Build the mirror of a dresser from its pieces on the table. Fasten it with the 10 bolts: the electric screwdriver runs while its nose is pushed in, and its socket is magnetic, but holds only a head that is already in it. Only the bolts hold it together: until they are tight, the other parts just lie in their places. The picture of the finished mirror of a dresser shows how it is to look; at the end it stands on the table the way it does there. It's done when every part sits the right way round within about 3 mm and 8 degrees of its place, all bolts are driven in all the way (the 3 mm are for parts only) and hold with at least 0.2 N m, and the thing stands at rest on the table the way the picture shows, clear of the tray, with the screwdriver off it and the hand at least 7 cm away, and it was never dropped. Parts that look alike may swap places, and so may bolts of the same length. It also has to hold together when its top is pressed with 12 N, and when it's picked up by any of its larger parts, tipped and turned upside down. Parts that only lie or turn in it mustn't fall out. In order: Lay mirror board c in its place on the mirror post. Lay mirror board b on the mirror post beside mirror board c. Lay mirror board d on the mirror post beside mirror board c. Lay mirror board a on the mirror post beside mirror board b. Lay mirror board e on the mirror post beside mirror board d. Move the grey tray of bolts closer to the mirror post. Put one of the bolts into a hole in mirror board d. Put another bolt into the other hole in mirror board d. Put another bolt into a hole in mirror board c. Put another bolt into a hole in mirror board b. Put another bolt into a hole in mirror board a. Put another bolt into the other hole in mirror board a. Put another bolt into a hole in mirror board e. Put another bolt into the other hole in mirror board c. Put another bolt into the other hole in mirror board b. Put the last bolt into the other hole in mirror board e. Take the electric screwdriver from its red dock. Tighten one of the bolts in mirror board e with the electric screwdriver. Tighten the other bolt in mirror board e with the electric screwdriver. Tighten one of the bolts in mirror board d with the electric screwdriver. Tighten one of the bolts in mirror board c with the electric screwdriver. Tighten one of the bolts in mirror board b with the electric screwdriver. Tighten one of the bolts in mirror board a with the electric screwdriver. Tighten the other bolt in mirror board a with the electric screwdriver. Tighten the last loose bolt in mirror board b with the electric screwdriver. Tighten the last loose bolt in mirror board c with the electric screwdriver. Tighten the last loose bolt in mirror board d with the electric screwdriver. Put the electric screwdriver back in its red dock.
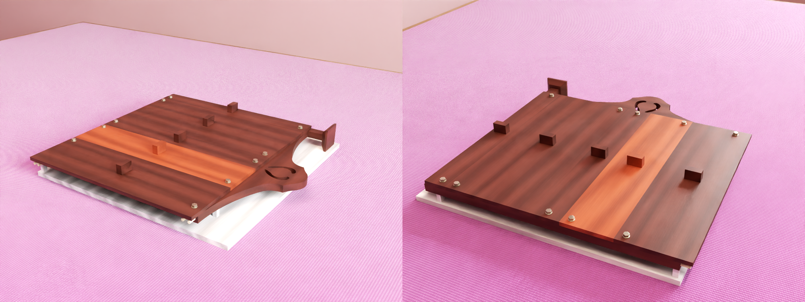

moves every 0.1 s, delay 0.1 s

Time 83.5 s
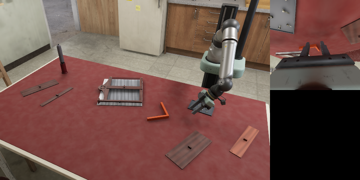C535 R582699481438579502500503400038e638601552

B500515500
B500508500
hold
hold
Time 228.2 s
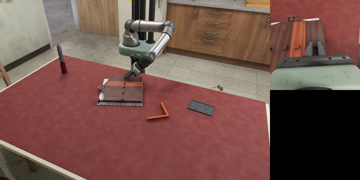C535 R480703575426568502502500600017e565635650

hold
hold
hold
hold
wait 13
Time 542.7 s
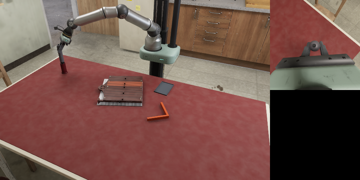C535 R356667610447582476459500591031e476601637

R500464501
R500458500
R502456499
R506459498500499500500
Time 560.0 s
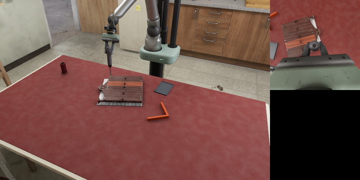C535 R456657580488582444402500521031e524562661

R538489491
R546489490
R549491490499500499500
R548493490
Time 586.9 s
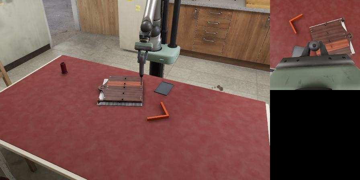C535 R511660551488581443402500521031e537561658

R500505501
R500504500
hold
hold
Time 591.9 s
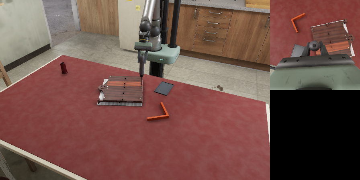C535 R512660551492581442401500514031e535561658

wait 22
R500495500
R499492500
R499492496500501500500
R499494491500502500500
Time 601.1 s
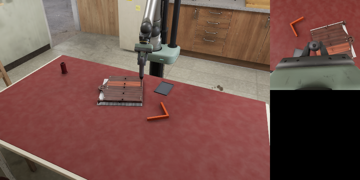C535 R511660545488581442402500520031e536563653

hold
hold
R500504500
hold
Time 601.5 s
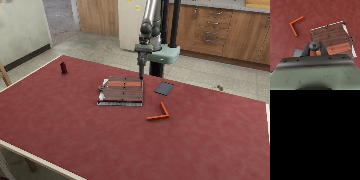C535 R511661545488581442402500520031e536563652

hold
hold
R500505500
hold
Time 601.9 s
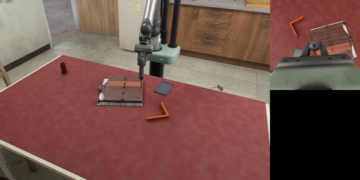C535 R511661545488581442402500520031e536563652

hold
hold
R500504499
hold
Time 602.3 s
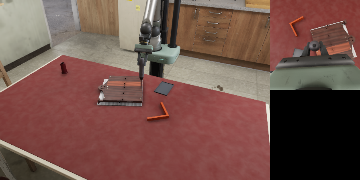C535 R511661545488581442402500520031e536563652

hold
R500504500
hold
hold
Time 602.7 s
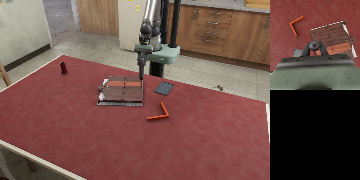C535 R511661545488581442402500520031e536563652

hold
R500505500
R500504500
hold
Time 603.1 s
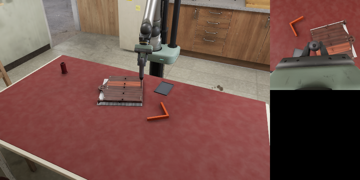C535 R511661545488581442402500520031e536563652

R500504500
hold
hold
hold
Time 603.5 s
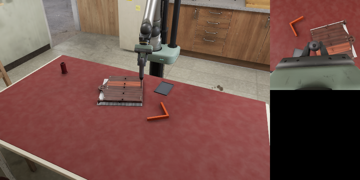C535 R511662545488581442402500520031e536563652

R500505500
hold
hold
hold
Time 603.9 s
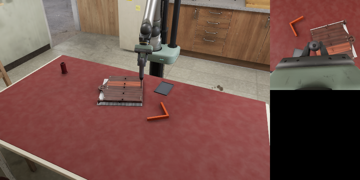C535 R511662545488581442402500520031e536563652

hold
hold
hold
hold
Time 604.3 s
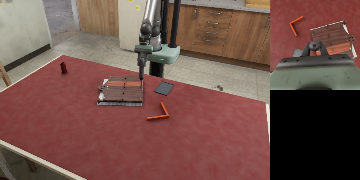C535 R511662545488581442402500520031e536563652

hold
hold
R500503500501499500500
R500500499501497500500
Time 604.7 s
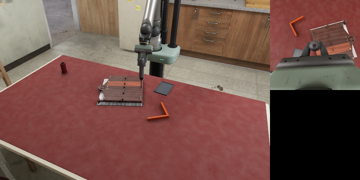C535 R511662545488581442402500520031e536563652

R500498500500495500500
R500496500500495500500
R500495500500497500500
R501494500
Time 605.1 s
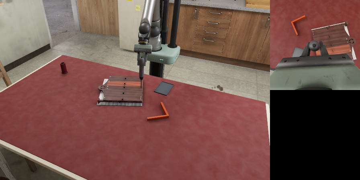C535 R511661545492581442401500514031e533563653

hold
hold
hold
hold
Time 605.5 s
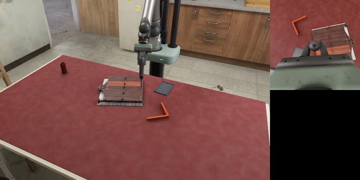C535 R511660545492581442401500513031e533563653

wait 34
R500498500
R500494500
R500491498
R500493493
R499496485
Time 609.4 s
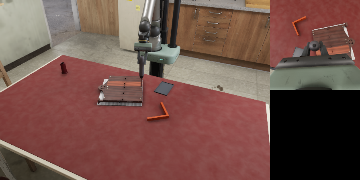C535 R511658545492581442401500513031e533563654

R499496472500501500500
R499494462500502500500
R500495457500502500500
R499496459499502500500
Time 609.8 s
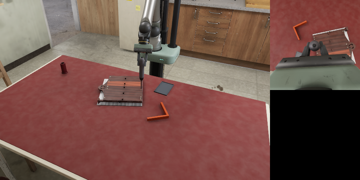C535 R511656533492582443401500515031e533566645

R499500467
R499503477499501501500
R500504488
R500504496
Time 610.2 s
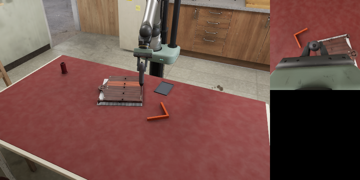C535 R510656518490581442402500517031e534573633

hold
hold
hold
hold
hold
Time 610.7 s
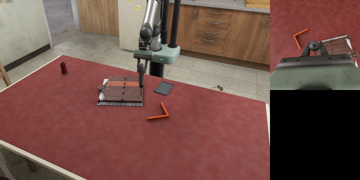C535 R510658517490581442402500517031e534574632

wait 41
R501501500
R501503501500500499500
R500504501
R499503501500500500500
R500503500
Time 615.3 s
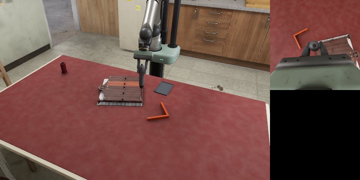C535 R510659517490581442402501517031e533574632

R501504500
R500506500
R500506500
R500506499
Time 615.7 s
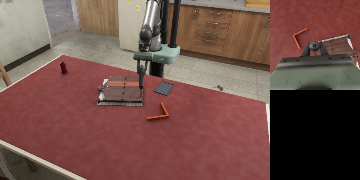C535 R510660517490581442402500517031e533574631

R500505499
R500505500
hold
hold
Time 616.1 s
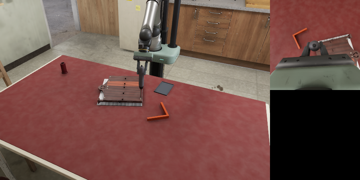C535 R509661517490581442402500517031e533575631

hold
hold
R500505500
hold
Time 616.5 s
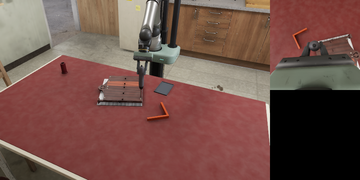C535 R509661517490581442402500517031e533575631

hold
hold
R500505500
hold
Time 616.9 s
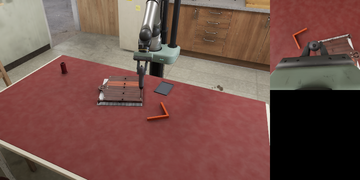C535 R509661517490581442402500517031e533575631

hold
hold
R500505499
hold
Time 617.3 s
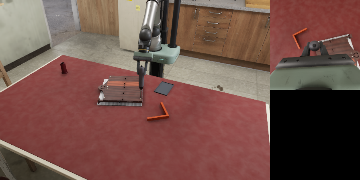C535 R509661517490581442402500517031e533575631

R500505500
R500505500
hold
hold
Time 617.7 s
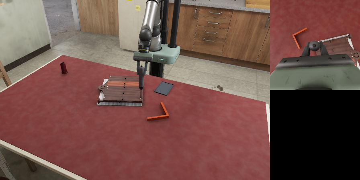C535 R509661517490581442402500517031e533575631

R500505500
R500506500
hold
hold
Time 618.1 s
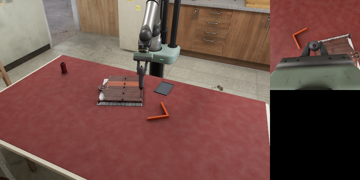C535 R509662517490581442402500517031e533575631

hold
hold
hold
hold
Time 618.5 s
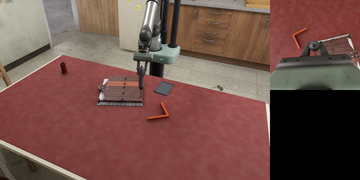C535 R509662517490581442402500517031e533575631

hold
R500505500
hold
hold
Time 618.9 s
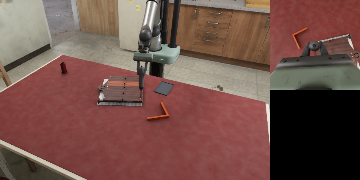C535 R509662517490581442401500517031e533575631

hold
hold
R500502500500498500500
R500499500500495500500
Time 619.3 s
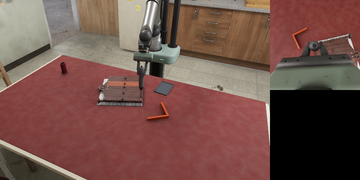C535 R510662517490581442402500517031e533575631

R500497500500495500500
R500495500500497500500
R500495500500498500500
R500495501
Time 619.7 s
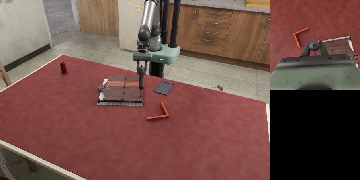C535 R510661517494581442401500511031e530574632

hold
hold
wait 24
R500498500
R500495500
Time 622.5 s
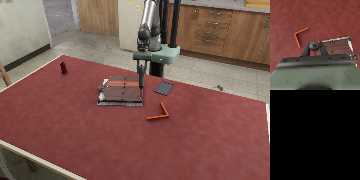C535 R510660517494581442401500510031e530574632

R500491499
R500492497500502500500
R500495494500503500500
R500498491500504500500
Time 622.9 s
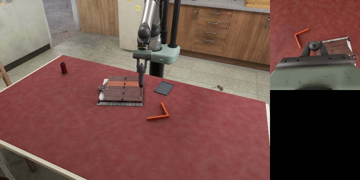C535 R509657516493581442401500512031e531574632

R499499491500504500500
R500501494
R499501496499501500500
hold
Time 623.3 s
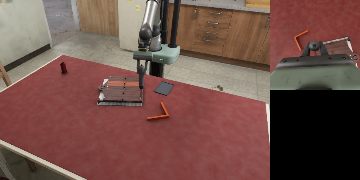C535 R509657512491581442401500516031e532576629

hold
hold
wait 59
R500500501
R501502501
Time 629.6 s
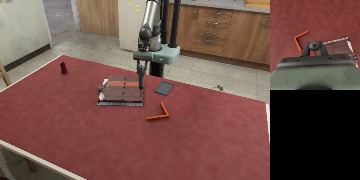C535 R509658512491581442401501517031e532576629

R501503501
R500504500501500501500
R500503500
R501504500500500500500
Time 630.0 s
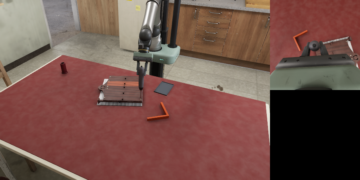C535 R509659512490581443401500517031e533577628

R501506500
R501508500
R501507500
hold
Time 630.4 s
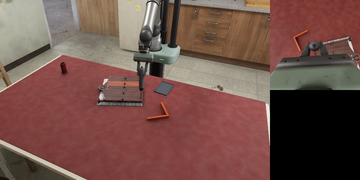C535 R510660512490581442401500517031e533577628

R499506501
hold
R500505500
hold
